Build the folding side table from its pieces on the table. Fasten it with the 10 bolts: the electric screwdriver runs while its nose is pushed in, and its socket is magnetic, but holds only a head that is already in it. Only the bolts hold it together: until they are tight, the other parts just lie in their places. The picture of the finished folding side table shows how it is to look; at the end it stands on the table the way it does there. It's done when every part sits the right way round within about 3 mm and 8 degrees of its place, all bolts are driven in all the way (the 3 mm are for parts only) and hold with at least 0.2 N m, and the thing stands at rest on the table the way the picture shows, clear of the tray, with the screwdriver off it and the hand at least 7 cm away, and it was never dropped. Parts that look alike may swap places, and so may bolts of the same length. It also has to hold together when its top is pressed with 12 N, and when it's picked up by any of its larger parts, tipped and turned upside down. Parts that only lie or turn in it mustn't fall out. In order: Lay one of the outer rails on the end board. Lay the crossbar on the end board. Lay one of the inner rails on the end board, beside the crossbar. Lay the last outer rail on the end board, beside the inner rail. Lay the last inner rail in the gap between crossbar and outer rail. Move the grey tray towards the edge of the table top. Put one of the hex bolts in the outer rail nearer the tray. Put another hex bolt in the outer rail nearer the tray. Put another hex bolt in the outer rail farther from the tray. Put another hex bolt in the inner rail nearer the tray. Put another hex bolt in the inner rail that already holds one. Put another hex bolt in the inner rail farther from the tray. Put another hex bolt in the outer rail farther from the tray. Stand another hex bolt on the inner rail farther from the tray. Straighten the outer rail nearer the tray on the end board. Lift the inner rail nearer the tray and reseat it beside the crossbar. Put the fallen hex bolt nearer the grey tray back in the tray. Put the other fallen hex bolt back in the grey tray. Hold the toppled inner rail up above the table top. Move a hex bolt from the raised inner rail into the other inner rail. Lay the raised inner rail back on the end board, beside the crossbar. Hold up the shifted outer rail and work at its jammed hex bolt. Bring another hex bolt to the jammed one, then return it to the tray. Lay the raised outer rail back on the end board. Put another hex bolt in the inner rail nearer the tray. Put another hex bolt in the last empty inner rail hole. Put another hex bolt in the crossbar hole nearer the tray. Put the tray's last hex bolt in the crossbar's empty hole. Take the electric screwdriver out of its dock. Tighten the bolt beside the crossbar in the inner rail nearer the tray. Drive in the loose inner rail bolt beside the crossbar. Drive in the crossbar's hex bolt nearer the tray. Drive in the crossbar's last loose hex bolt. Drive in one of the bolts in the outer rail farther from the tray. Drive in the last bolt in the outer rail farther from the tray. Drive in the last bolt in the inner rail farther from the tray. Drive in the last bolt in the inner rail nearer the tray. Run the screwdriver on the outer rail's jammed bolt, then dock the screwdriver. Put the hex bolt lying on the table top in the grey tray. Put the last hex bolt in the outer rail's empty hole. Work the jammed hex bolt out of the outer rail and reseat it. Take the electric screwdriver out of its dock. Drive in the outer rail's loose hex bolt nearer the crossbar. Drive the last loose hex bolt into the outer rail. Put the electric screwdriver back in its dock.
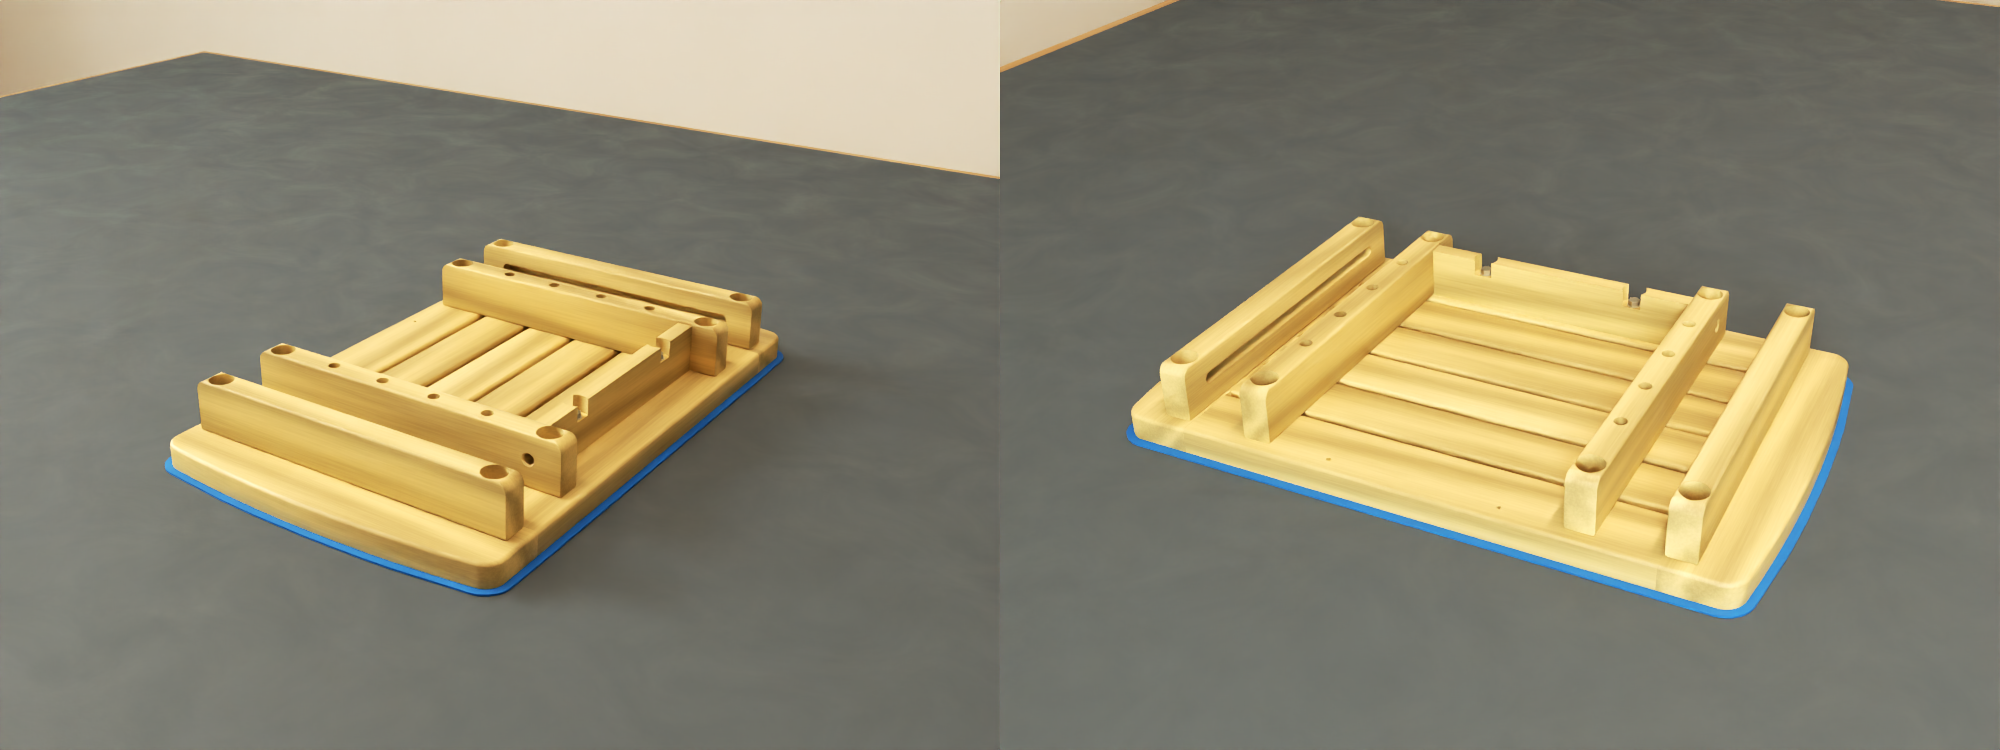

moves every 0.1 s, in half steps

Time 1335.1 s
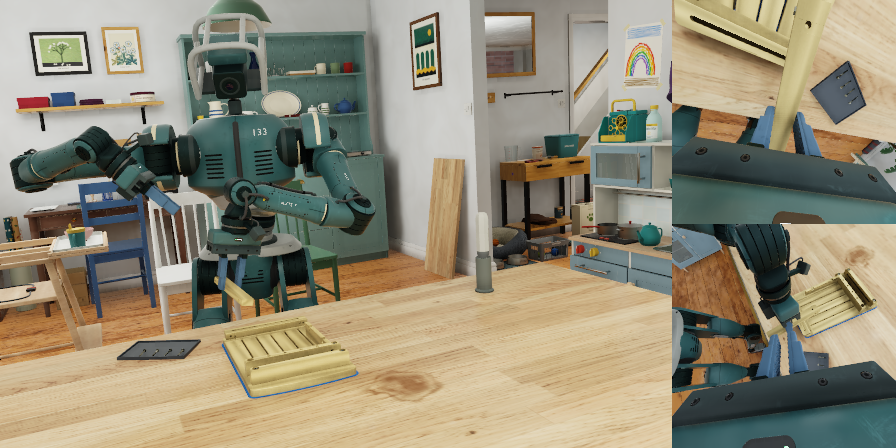C509 R412537571569571508512500401012e316513612 L435583576479598498416481449027e508552613

R511502488 L504486495507464508500
R511502488 L506486495508464509500
R511500486 L505488496508464509500
R511500486 L504488495508464509500
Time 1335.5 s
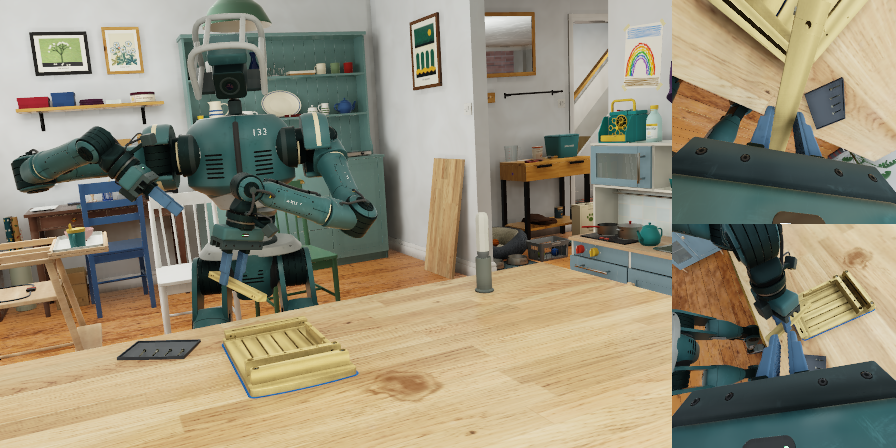C509 R414538569569571508512500401012e318513610 L436580575474596497433479429027e509554615

R511502488 L502488494508464509500
R511502488 L504488495511464508500
R513502490 L505488496511466508500
R511502488 L504486495510466510500
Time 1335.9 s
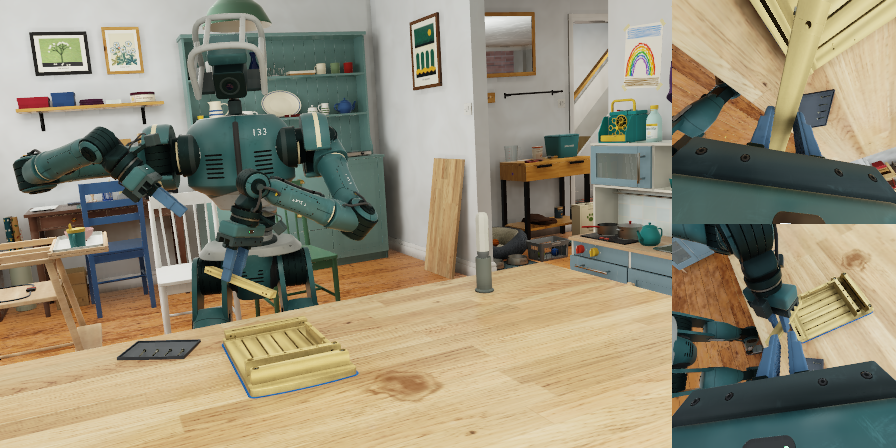C509 R417538566569572508512500401012e321513607 L437577574467594496458482411027e510556616

R511502488 L504488495512464511500
R511502488 L505488494513464510500
R512502487 L505488494514466508500
R512502487 L505486494514466508500
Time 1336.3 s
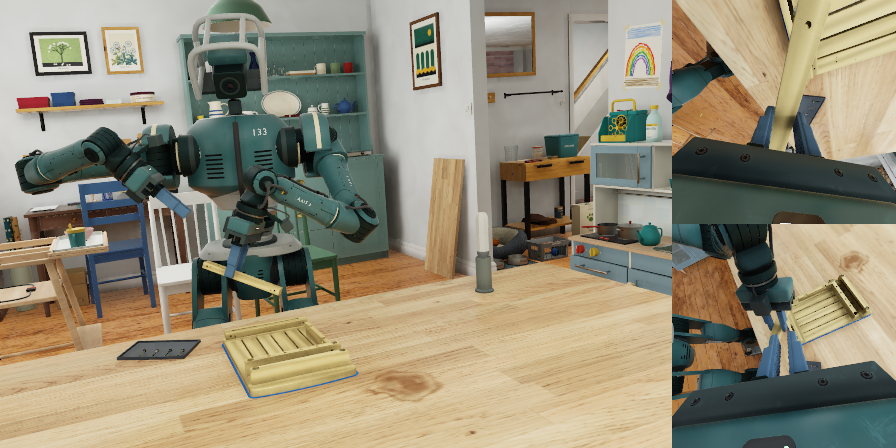C509 R420538564569571509512500401012e323513605 L438574572462592496485489402027e510558618

R513502490 L505488494513466510500
R511502488 L505488494513466510500
R511500488 L506488495516466509500
R511502488 L505486494516466509500e491512508
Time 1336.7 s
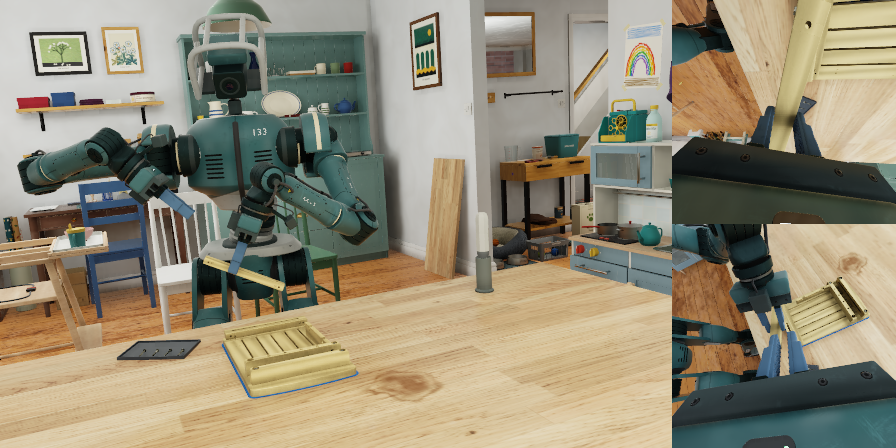C509 R422539561569571509512500401012e326513602 L439572571456590495511500401027e510560619

R511502488 L505488494516466509500
R511502488 L505488494516466509500
R511502486 L505488494517468511500
R512504487 L504488495517468511500e512498501
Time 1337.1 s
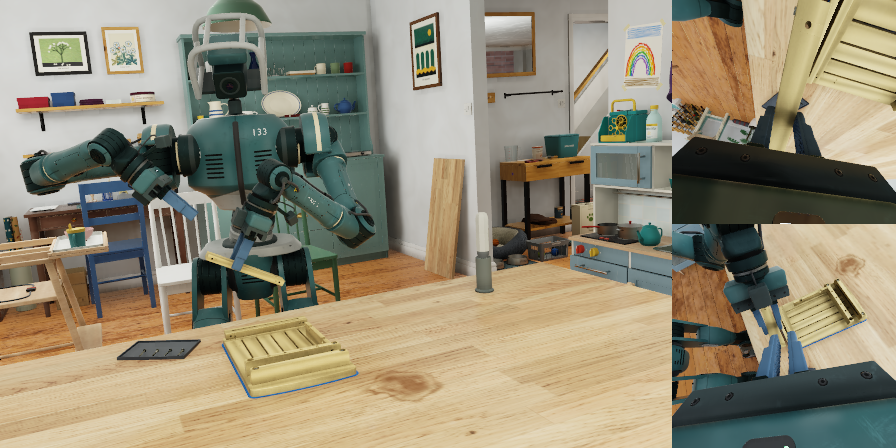C509 R425539558569572508512500401012e329514600 L440569570451587494535513407027e508562621

R513504490 L505486496517468511500
R513502490 L506486495518468509500e509498502
R513502490 L505488494520468510500
R514504488 L505488494520468510500
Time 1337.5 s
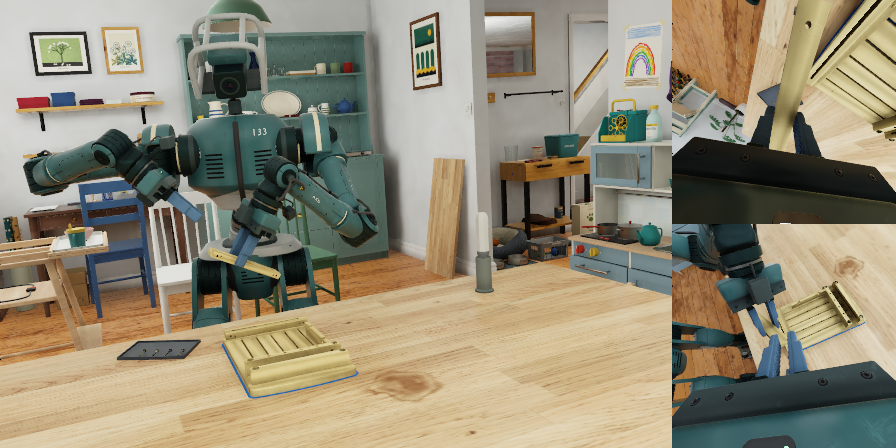C509 R427540556569572508512500401012e332514598 L441566569446584493555529421027e510562621

R513504490 L504488495520468510500
R512504491 L505486494520470510500
R512504491 L505486494520470510500
R513504490 L506488495520470510500
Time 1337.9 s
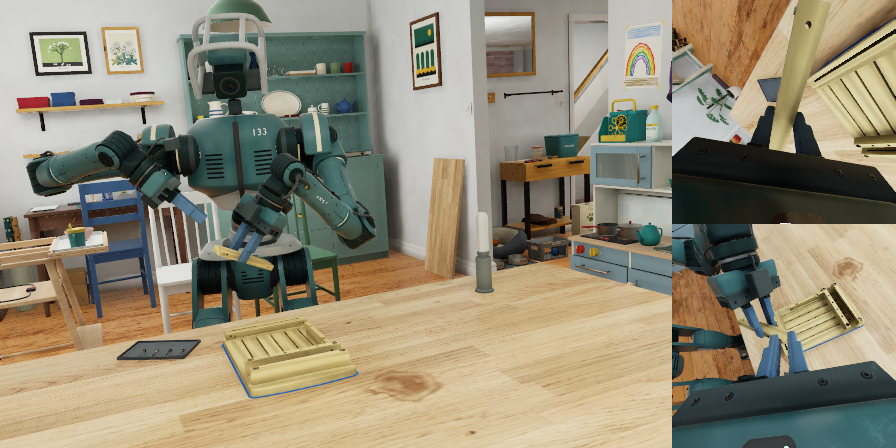C509 R430541554569571508512500401012e334514596 L443564567441581492568544441027e509563622

R514504488 L506488495522470511500
R513506490 L505488494522470511500e510498500
R512506491e510496493 L505488494523470510500e517492498
R513506492 L506486495523470510500
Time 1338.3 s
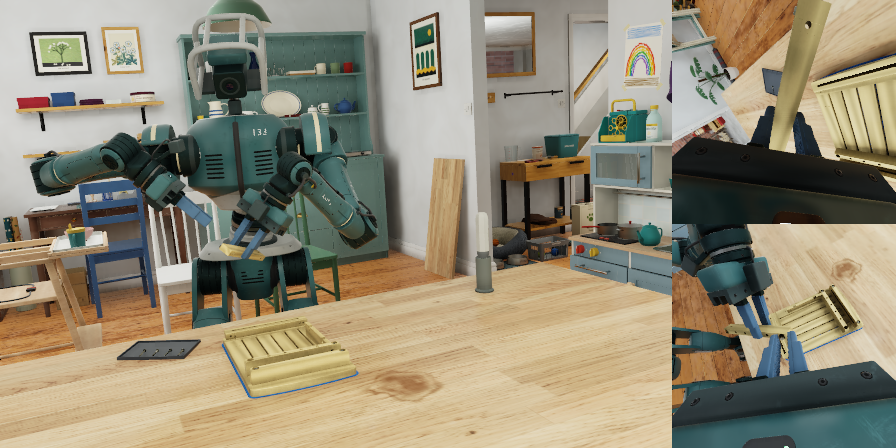C509 R433542552569572508512500401012e337514594 L444561566437577491575557466027e510563622

R513504492 L506488495523472510500
R513506492 L505488494524472511500
R512508491 L505486494524472511500
R513508492 L505486496523474510500
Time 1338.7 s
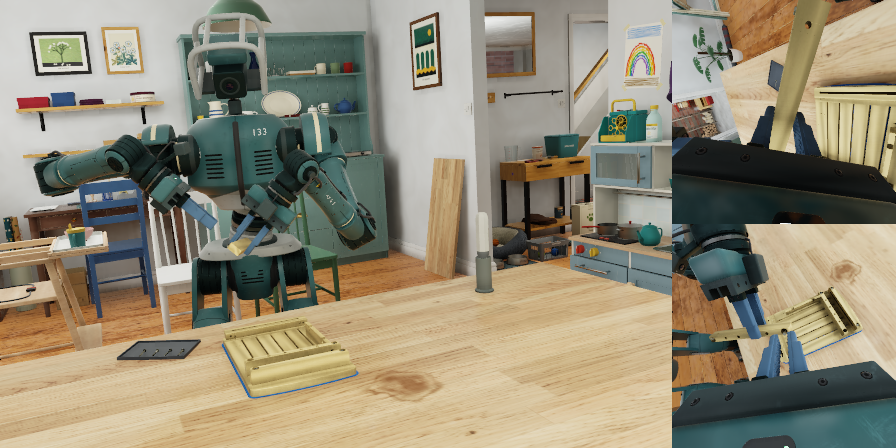C509 R436543550569572509512500401012e340514593 L445558565433573491574567493027e509564623

R514508495 L505486496520478510500
R512508497 L504486495515482506500
R511508498 L501488496512488504500
R508506499 L500490497
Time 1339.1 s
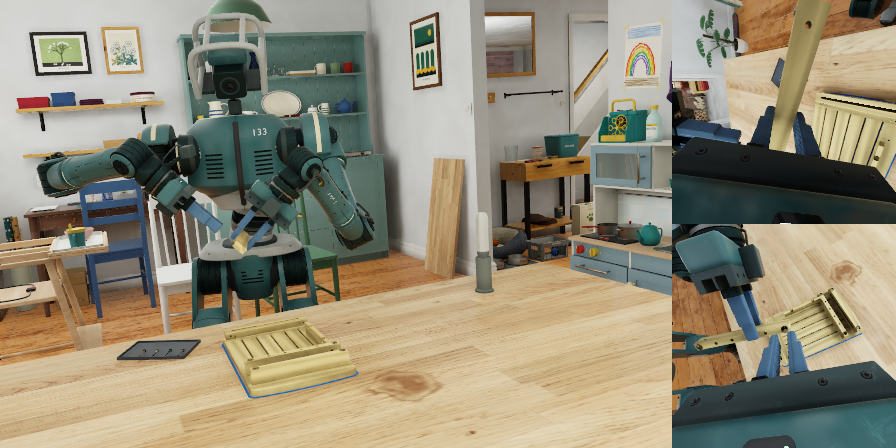C509 R438545550569571508512500401012e342515592 L446556564430571491570570509027e508564622

R506506499 L501492498
hold
hold
hold
hold
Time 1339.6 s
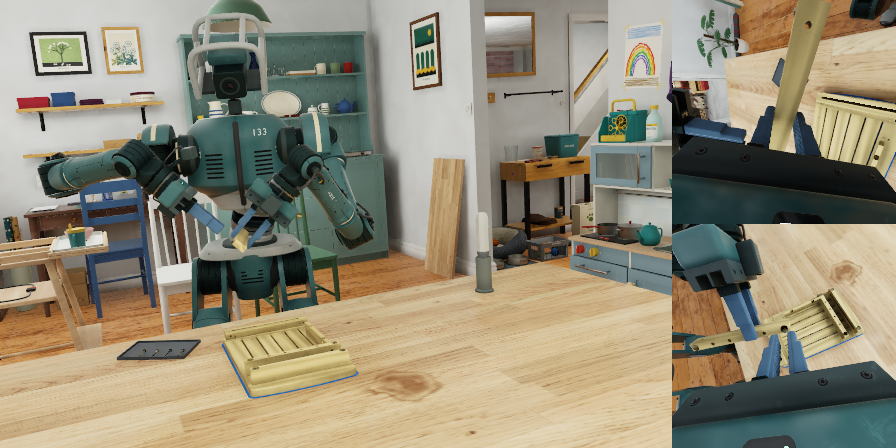C509 R439546549569571508512500401012e343515591 L446555564430571491570570509027e508563622

hold
hold
hold
hold
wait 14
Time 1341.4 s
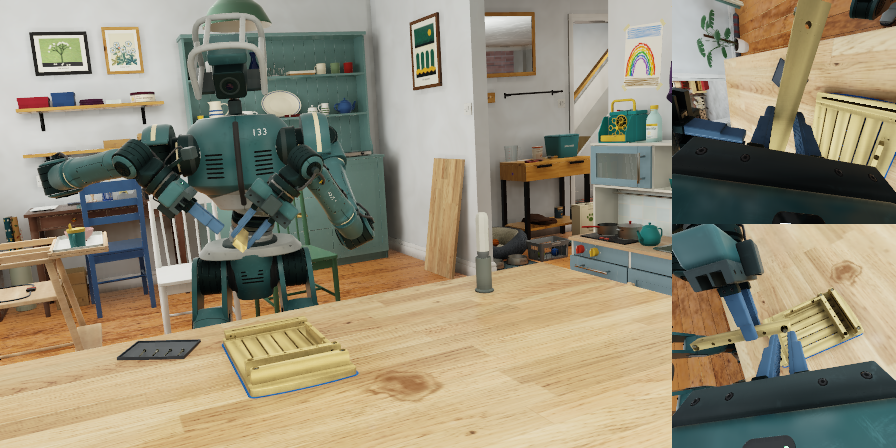C509 R439546549569571508512500401012e343515591 L446555564430571491570570509027e508563622

hold
hold
hold
hold
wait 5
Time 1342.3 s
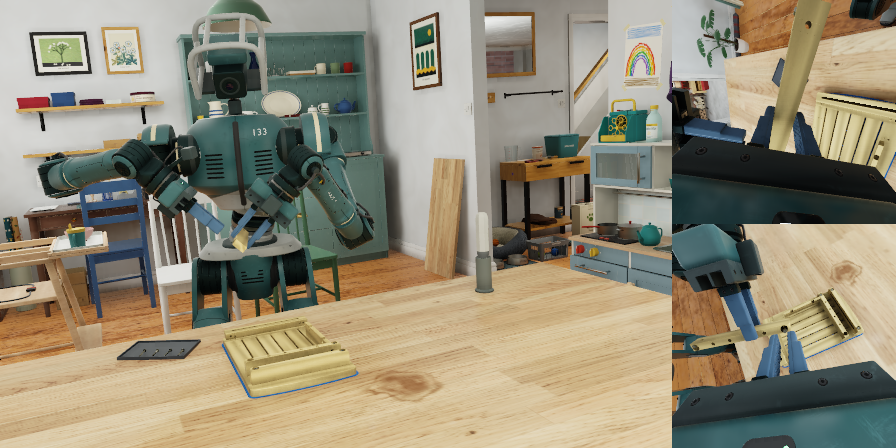C509 R439546549569571508512500401012e343515591 L446555564430571491570570509027e508563622

hold
hold
hold
hold
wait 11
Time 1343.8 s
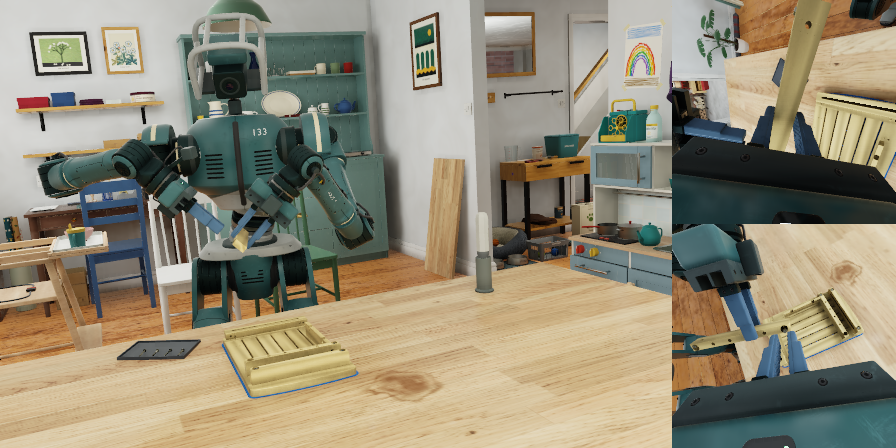C509 R439546549569571508512500401012e343515591 L446555564430571491570570509027e508563622

hold
hold
hold
hold
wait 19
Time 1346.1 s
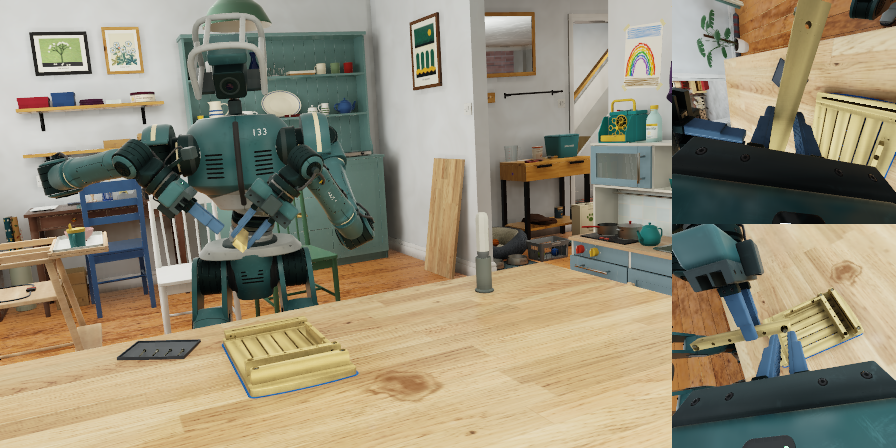C509 R439546549569571508512500401012e343515591 L446555564430571491570570509027e508563622

hold
hold
hold
hold
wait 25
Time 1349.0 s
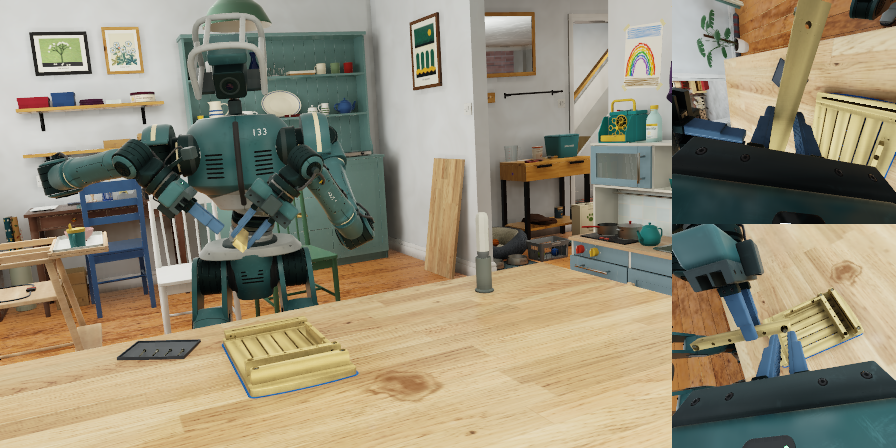C509 R439546549569571508512500401012e343515591 L446555564430571491570570509027e508563622

hold
hold
hold
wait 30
R504506501
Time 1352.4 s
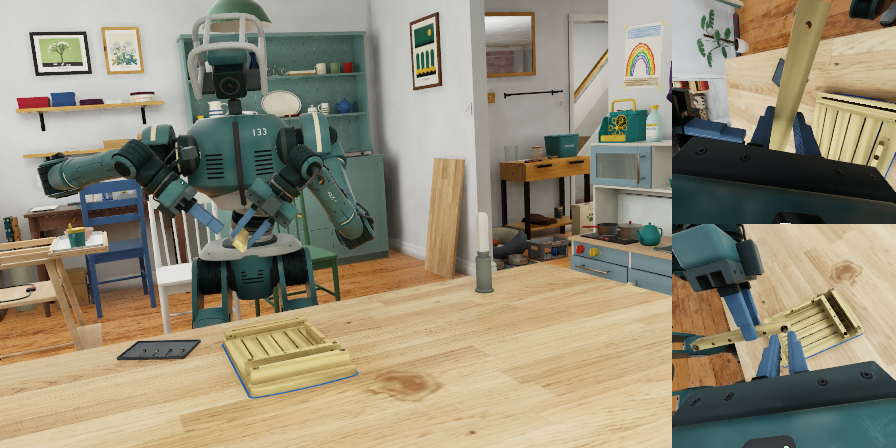C509 R439546549569571508512500401012e343515591 L446555564430571491570570509027e508563622

R512516501
R519524502501500498500
R520524500
R516518499
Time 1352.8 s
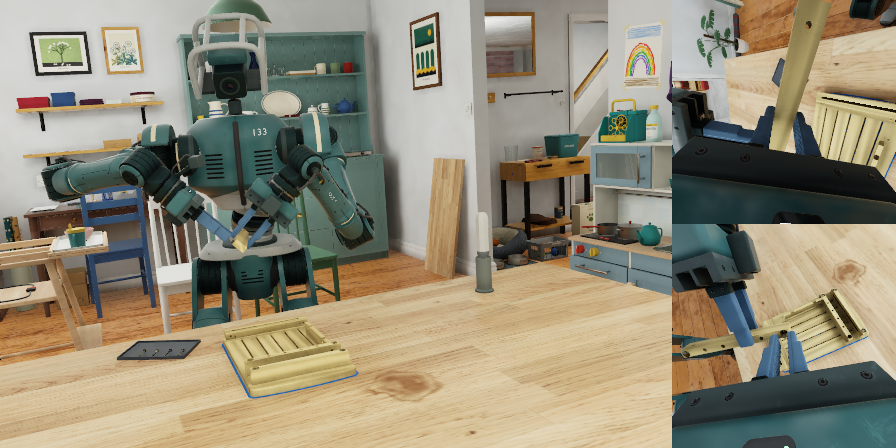C509 R443550550570571509512501401012e345518591 L446555564430571491570570509027e508563622

hold
hold
R500500500
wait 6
R500502500
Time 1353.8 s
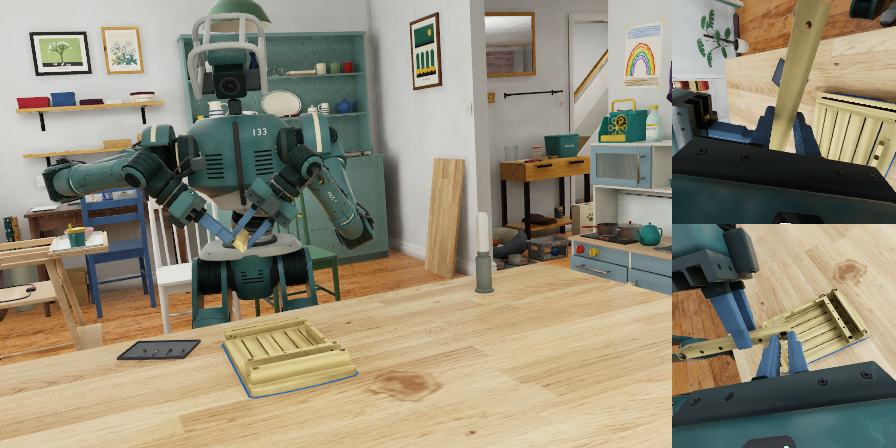C509 R443551550570571509512501401012e346518590 L446555564430571491570570509027e508563622

R503502500502500501500
R503502500
R504502501
R503504500
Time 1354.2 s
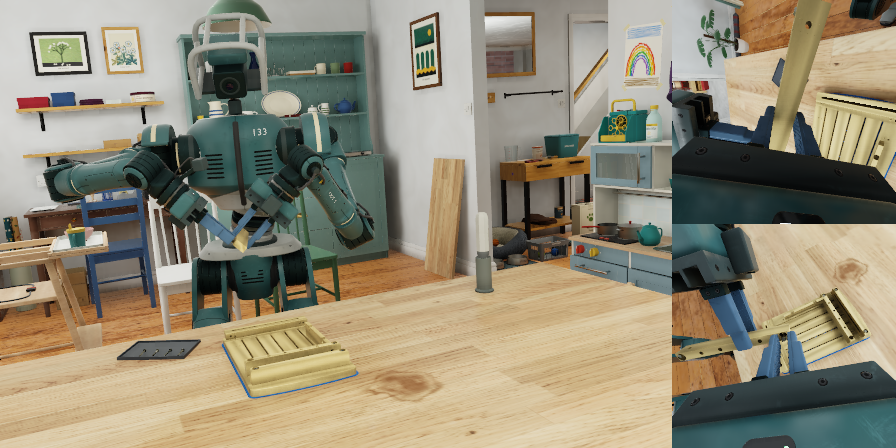C509 R444551550570571509512501401012e346518590 L446555564430571491570570509027e508563622

R503504500
hold
R502502501
hold
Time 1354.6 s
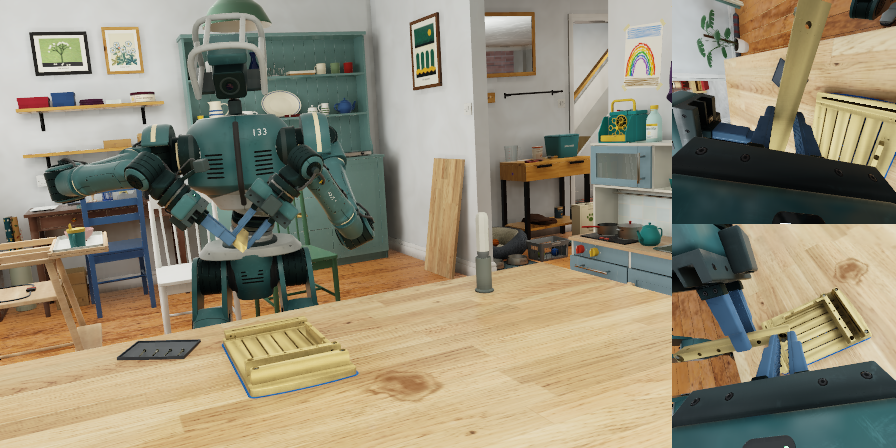C509 R444552550570571509512501401012e347518590 L446555564430571491570570509027e508563622

hold
hold
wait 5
R501500498500500500488
hold
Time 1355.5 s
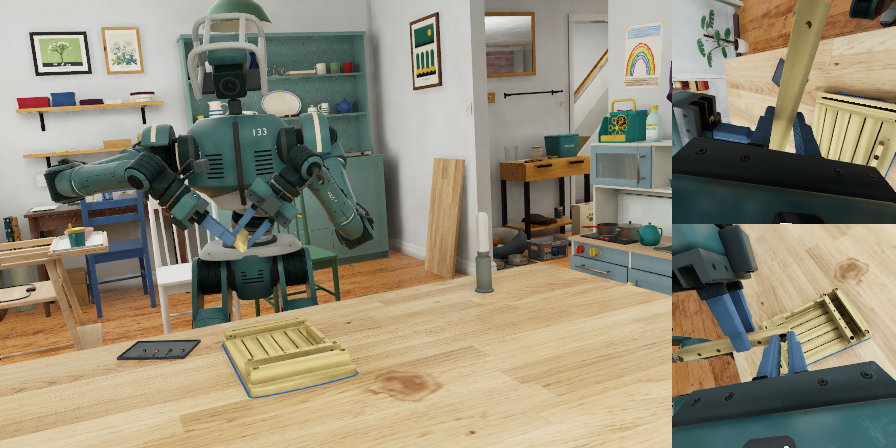C509 R444552550570571509512502401007e347519590 L446555564430571491570570509027e508563622

hold
hold
hold
hold
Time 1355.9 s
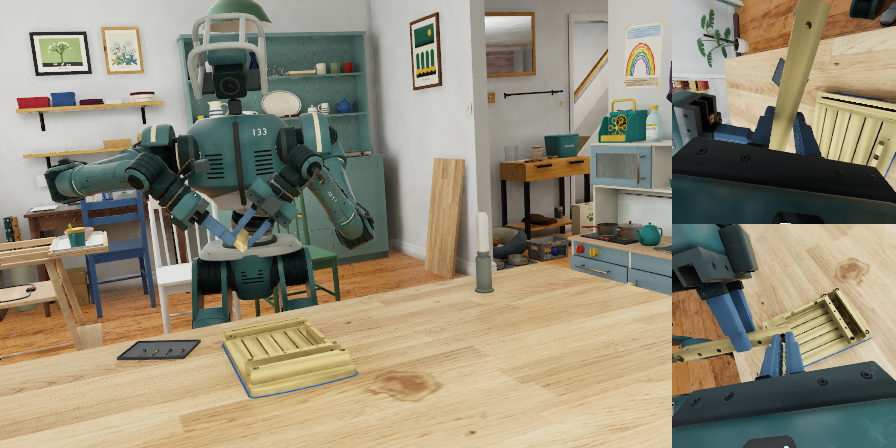C509 R445552550570571509512502401006e347519590 L446555564430571491570570509027e508563622

hold
hold
hold
R500500500
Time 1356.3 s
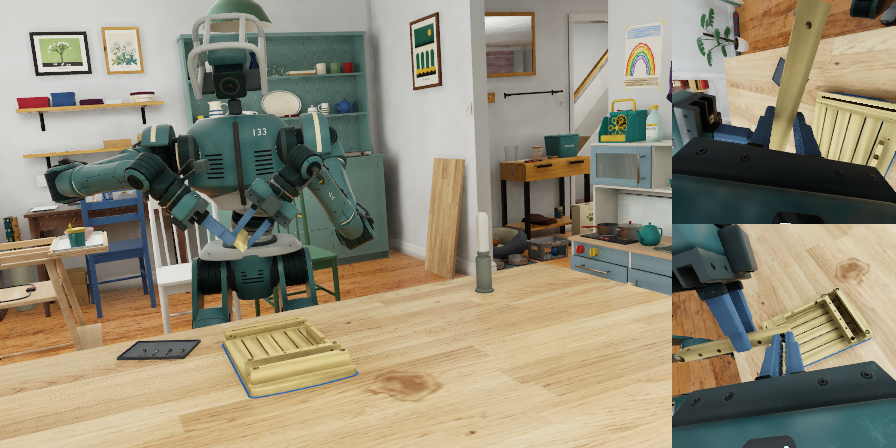C509 R445552550569571509512502401006e347519590 L446555564430571490570570509027e508563622

L499500502
hold
hold
hold
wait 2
